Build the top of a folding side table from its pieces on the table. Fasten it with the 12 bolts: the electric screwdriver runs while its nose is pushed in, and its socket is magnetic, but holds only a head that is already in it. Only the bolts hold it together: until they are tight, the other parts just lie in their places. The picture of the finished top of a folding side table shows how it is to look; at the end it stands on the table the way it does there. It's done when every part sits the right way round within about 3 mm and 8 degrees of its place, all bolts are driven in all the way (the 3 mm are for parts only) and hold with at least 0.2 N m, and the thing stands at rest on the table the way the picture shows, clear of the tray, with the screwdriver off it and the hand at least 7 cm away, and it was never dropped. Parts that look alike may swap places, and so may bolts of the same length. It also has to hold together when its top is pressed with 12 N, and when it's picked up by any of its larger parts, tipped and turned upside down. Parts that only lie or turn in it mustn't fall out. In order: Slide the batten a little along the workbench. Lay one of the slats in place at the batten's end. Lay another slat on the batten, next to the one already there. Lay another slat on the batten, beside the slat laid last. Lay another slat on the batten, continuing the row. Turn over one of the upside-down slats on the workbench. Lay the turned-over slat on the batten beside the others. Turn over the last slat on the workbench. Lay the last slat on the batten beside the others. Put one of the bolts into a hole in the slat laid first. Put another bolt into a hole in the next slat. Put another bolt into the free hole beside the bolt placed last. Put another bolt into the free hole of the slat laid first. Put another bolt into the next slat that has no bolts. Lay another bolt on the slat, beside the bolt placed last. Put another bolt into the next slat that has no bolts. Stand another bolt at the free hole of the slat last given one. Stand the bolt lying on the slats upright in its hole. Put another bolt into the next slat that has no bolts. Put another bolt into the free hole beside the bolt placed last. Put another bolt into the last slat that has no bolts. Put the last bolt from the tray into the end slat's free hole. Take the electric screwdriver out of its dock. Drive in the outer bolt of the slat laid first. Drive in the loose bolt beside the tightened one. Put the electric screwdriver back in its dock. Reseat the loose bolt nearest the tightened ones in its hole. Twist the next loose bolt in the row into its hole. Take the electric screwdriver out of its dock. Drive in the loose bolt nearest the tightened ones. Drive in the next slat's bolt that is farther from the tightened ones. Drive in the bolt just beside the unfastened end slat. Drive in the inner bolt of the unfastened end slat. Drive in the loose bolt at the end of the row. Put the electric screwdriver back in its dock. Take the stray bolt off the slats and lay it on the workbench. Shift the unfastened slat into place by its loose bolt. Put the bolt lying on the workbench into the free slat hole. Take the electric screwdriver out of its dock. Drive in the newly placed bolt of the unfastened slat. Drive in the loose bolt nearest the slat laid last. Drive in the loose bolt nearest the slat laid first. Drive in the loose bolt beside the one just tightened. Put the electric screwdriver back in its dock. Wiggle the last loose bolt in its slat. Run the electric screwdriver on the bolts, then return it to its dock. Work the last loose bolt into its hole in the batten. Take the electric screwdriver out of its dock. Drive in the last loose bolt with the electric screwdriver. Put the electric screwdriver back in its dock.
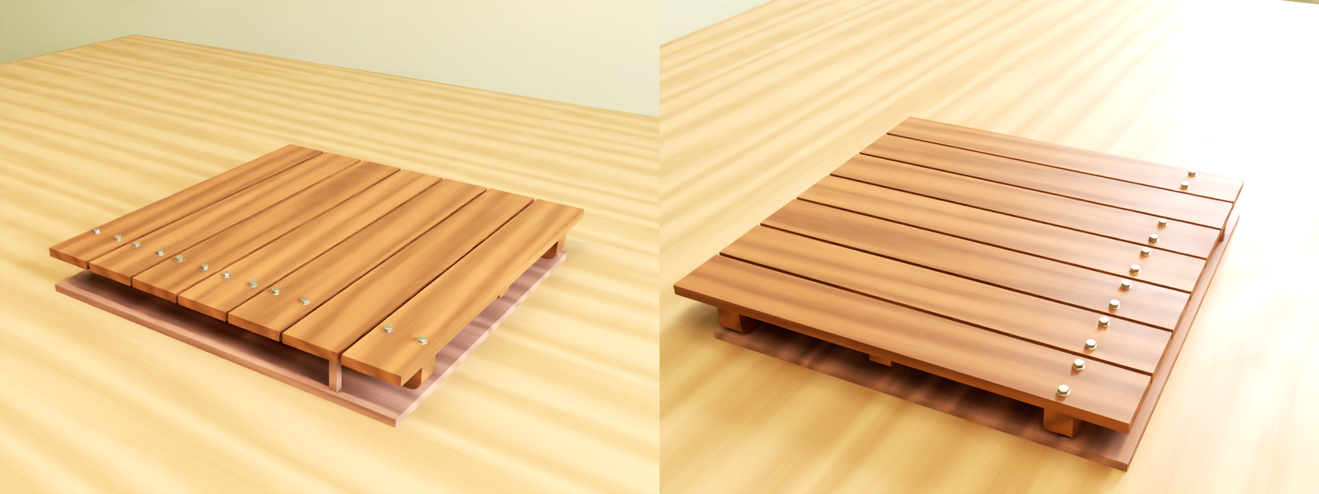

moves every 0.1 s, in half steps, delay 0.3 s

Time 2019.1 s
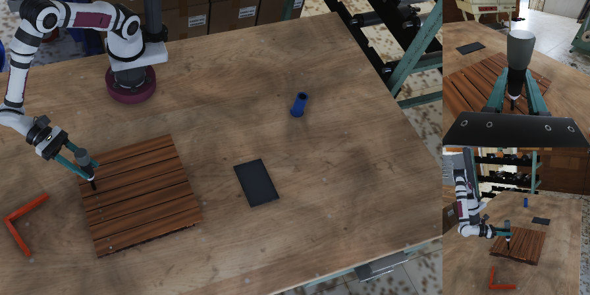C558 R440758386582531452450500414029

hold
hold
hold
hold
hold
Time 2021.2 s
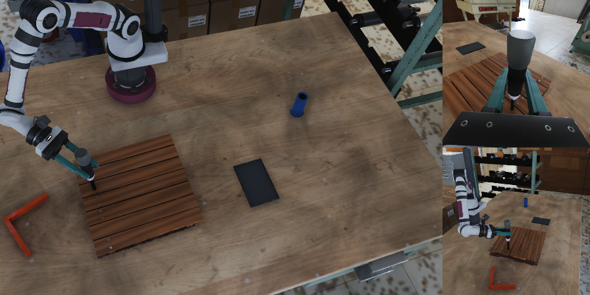C558 R440758386583530453451500413029

hold
R500504502
R500502502
R500500500
R500500500500502502500
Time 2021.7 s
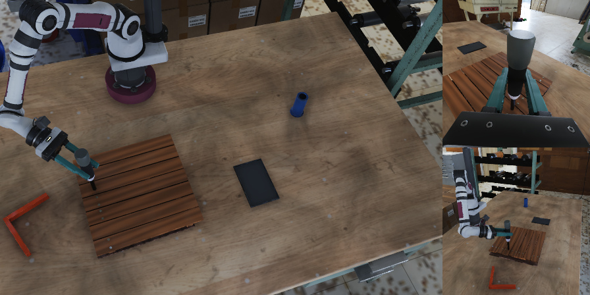C558 R440758386583530454451500413029

R500502498500512502500
R497502496500518500500
R497502496500520500500
hold
R502502500500490500500
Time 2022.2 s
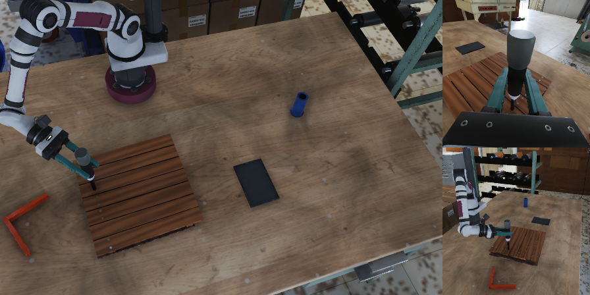C558 R440758386580531449446500416029

R503504504500476500500
R503506504500482500500
R502508502500492502500
R500510502
R500510500
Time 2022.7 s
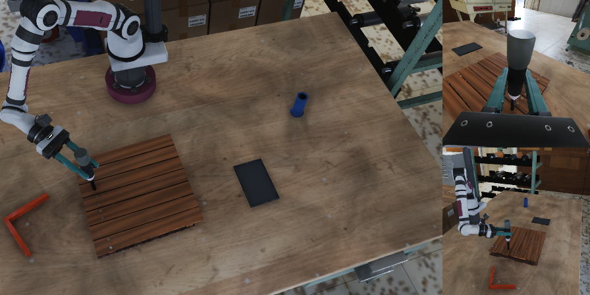C558 R440758386582530452450500414029

hold
hold
R500504500
R500502502
R500500502
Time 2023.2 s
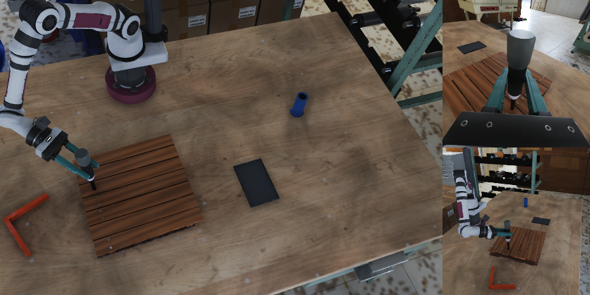C558 R440758386583531453451500413029

R500500500500502500500
R498500498500510500500
R497502496500518502500
R499502496500520502500
R500502498500512502500
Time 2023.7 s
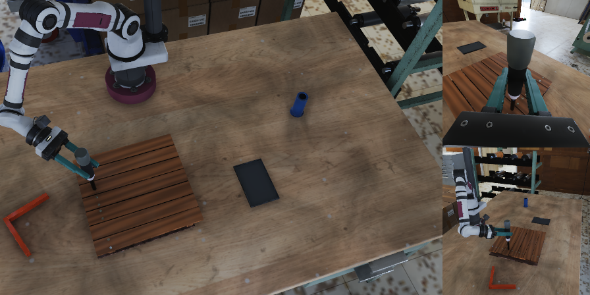C558 R440758386582530452450500413029

R500502500500492500500
R503504504500476500500
R503506504500480500500
R502508502500492500500
R502510500
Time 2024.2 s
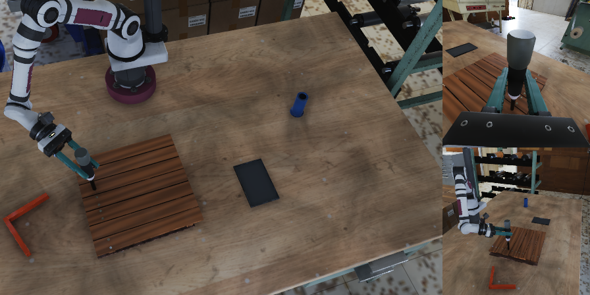C558 R440757385580531448446501416029

R500510500500500500500
hold
R502506500
R502504500
R502500500
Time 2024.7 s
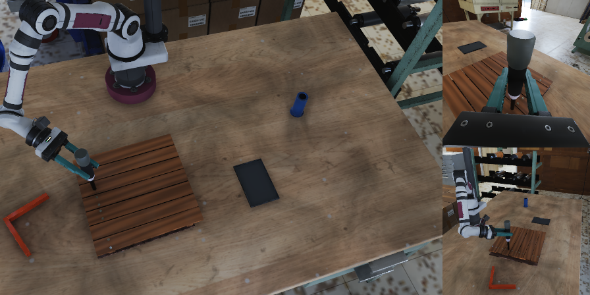C558 R440758386583530454452501412029

R502498500
R500500500498504502500
R500502500498512500500
R498502498500518500500
R497502496500520500500
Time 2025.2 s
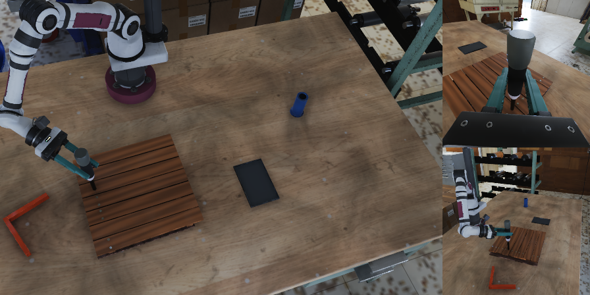C558 R440758386583531454451500413029

R499502496
R502502500500490502500
R505504503500476502500
R503506504500482500500
R500508502500492500500
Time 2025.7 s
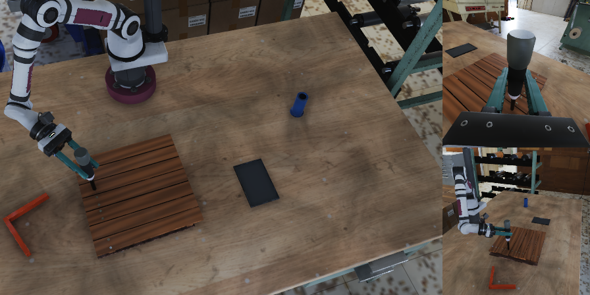C558 R440757385577531444442500419029

R500510500
R500510500500500500500
hold
hold
R502504500
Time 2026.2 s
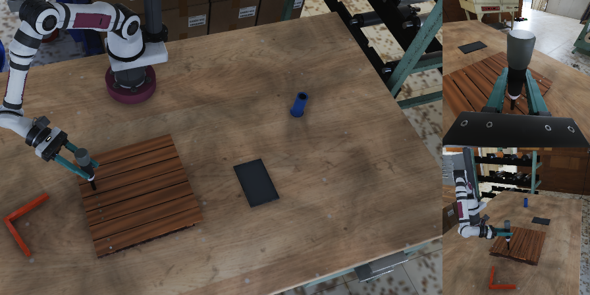C558 R440758386583531454451500413029

R502500500
R502498500
R500500500500504500500
R500502498500512500500
R499502496500518500500
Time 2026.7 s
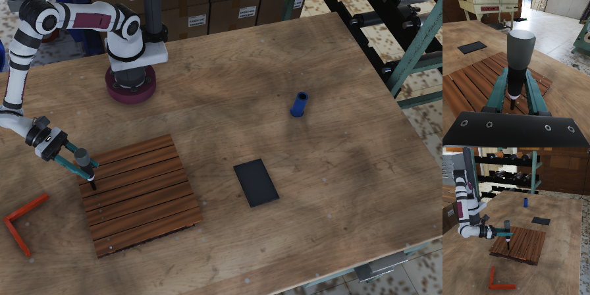C558 R440758386583531454452500413029

R499502496500520502500
R500502498
R500502502500490500500
R503504504500476500500
R503508504500480500500
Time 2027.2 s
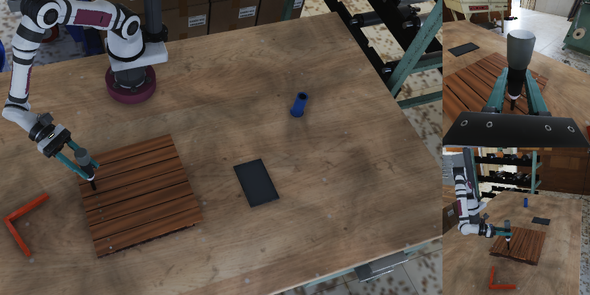C558 R440758385576531443441500420029

R500510502
R500510500500498500500
hold
R502508500
hold
